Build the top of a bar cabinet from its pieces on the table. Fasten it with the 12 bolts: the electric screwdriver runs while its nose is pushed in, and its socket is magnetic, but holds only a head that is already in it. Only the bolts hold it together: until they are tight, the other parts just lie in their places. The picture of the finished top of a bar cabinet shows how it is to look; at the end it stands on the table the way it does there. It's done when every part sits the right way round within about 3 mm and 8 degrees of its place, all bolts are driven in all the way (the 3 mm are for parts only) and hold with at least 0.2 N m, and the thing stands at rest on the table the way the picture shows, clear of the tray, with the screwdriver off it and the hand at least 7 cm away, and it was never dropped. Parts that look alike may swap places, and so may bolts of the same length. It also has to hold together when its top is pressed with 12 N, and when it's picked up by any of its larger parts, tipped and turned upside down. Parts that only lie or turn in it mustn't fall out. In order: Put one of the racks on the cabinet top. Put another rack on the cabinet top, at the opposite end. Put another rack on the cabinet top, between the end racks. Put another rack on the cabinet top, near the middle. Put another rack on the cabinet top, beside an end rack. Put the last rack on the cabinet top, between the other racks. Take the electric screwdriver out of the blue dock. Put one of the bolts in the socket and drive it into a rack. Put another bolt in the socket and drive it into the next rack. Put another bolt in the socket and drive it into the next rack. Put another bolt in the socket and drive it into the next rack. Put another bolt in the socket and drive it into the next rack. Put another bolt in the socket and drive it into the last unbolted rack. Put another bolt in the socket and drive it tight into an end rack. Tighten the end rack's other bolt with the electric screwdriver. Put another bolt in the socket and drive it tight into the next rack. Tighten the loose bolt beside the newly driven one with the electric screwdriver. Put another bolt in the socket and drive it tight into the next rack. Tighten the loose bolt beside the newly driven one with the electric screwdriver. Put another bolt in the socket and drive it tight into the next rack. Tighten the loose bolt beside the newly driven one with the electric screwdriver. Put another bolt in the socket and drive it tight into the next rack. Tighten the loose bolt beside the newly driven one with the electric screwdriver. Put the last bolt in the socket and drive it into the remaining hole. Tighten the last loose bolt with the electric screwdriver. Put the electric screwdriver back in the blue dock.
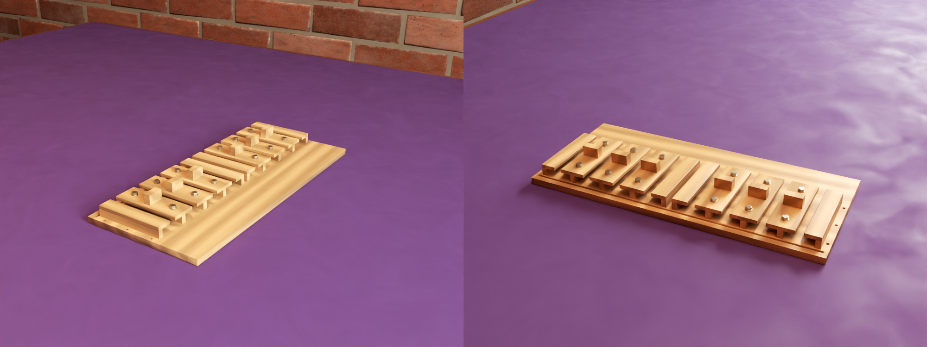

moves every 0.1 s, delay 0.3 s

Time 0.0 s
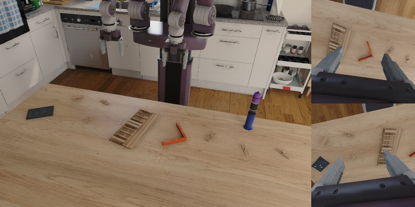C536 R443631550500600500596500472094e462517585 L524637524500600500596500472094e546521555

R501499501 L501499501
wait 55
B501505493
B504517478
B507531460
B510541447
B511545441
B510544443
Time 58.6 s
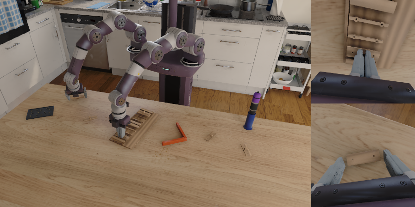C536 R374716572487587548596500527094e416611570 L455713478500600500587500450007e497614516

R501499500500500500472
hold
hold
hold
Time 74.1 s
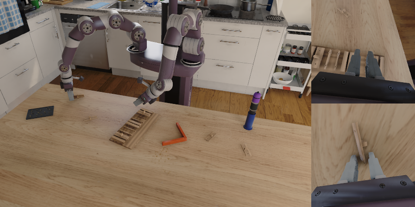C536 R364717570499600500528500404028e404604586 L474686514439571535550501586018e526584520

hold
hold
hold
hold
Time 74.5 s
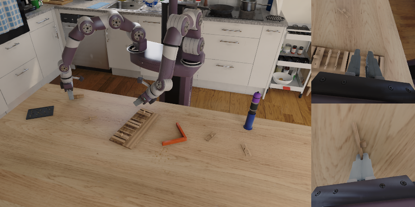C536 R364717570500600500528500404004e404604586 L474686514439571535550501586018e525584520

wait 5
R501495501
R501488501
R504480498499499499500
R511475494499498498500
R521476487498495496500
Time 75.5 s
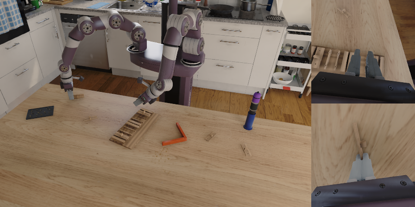C536 R364716570499600500528500404004e404603587 L474686514439571535550501586018e525584520

R533481479496493494500
R543487472495491492500
R548491468494490491500
R551493467492489490500
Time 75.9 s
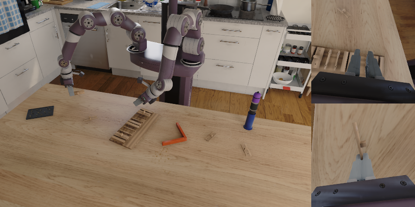C536 R370707567503600498533497406004e409594585 L474686514439571535550501586018e525584520

R553494468491489490500
R553494468491489490500
R553494468491489490500
R553493468491489491500
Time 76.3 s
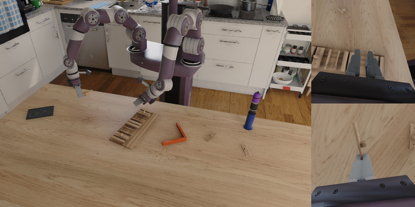C536 R390704553516598490545484412004e415590579 L474686514439571535550501586018e525584520

R553493469490489491500
R553492469490490491500
R553492468489490491500
R553491467489490492500
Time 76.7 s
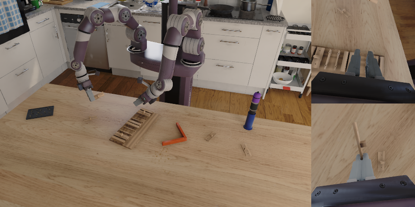C536 R412702540530594483555468423004e423588573 L474686514439571535550501586018e525584520

R554491468488490492500
R553491468488491492500
R552491469488491492500
R551492470488491493500
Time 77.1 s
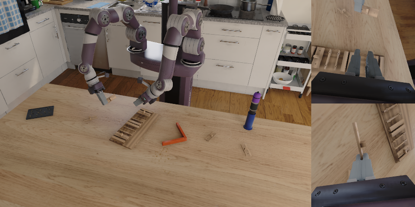C536 R433698526543587475561452437004e432588566 L474686514439571535550501586018e525584520

R549492471488492493500
R541493475489494494500
R529495483492496496500
R516497491495497497500
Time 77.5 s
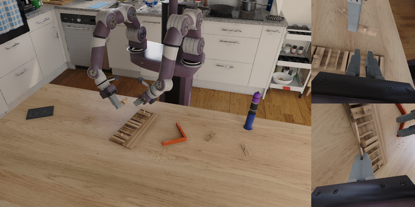C536 R455695513555578469563437454004e441591560 L474686514439571535550501586018e525584520

R506498497
hold
R500499501
hold
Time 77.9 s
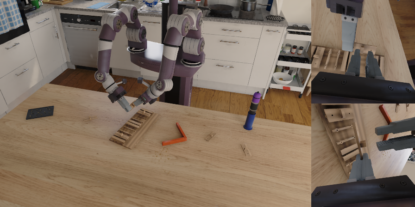C536 R466694507561571465562430464004e444593558 L474686514439571535550501586018e526584520

hold
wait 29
L499501501
L496504501
L493507502500499500500
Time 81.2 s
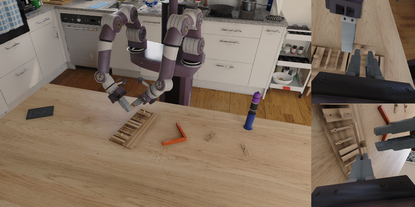C536 R465694507561571465561429464004e444593558 L474686514439571535550501586018e526584520

L491509504
L492509504
L494506504500500500500
L498503503
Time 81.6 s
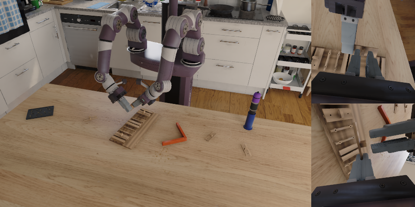C536 R465694506561571465561430464004e444593558 L471689514439571535550500587018e523586520

hold
hold
L500499501500500500482
hold
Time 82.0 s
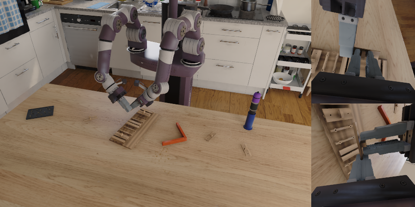C536 R465694507561571465561429464004e444593558 L470691515439571535550500587018e522588519

hold
hold
R501499501500500500520
hold
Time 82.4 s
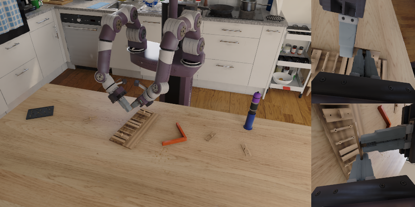C536 R465694507561571465561429464004e444593558 L470691515439571535550500587007e522588519

hold
hold
hold
R498497502
R496494504
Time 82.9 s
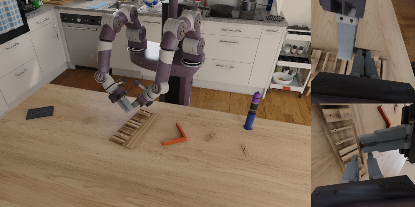C536 R466694507561571465561429464024e444593558 L470691515439571535550500587007e522588519

R493490506
R490487508
R490488508
R492490506
R496494503 L500499500
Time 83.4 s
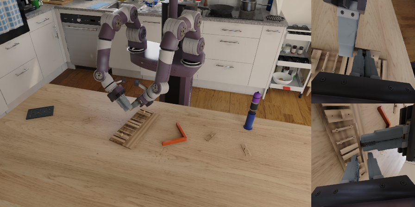C536 R463691508561571465561429464024e443590561 L470691515439571535550500587007e522588519

hold
hold
hold
hold
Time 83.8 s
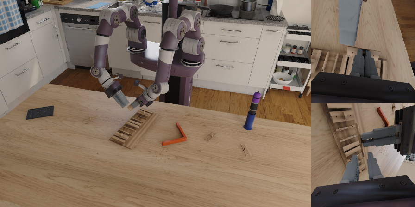C536 R460688510561571465561429464024e442588562 L470691515439571535550500587007e522588519

hold
hold
R500499501
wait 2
R500499501499500501500 L501499501499501500500
R495500501499497504500 L501500501495504499500
R487503502498494509500 L501502501490508499500
R476506503498489515500 L501504501484514498500
R469508505497485519500 L501506500480520497500
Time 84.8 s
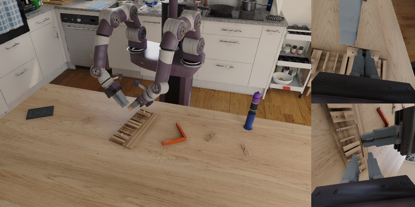C536 R460688510561571465562430465024e442587563 L470691515439571535551501586007e521587520

R464509505498482521500 L500506500477524496500
R462509505499480523500 L501507500477526495500
R461508505500479523500 L501507501478528494500
R460508505501478522500 L501506500479529493500
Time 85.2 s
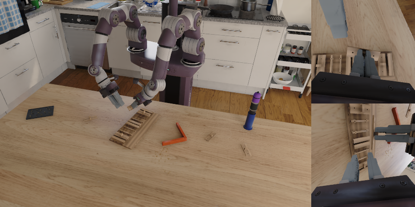C536 R449691511549582471581445480024e440587563 L470694515449581529569518570007e519585524

R459508505502478521500 L501507500480530492500
R459508504504478521500 L501507500482530491500
R460508504505477520500 L501508501484531491500
R462509504506478518500 L501508501486531490500
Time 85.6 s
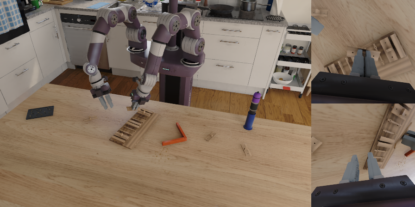C536 R432694513529594484596472508024e439587561 L470697515467593519592527527007e513583529

R465512504505483514500 L502508500487531489500
R470514503504488510500 L503509499489528489500
R478513503503493506500 L507512496492522491500
R487510502 L510514494495515494500
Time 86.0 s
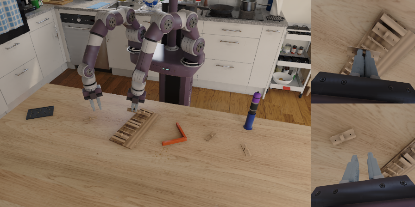C536 R416699515507600496593495538024e436592558 L470700515487599508597515478007e505583532

R495505501 L511512494498508497500
R499500501 L509508496
L506504499
L502501500
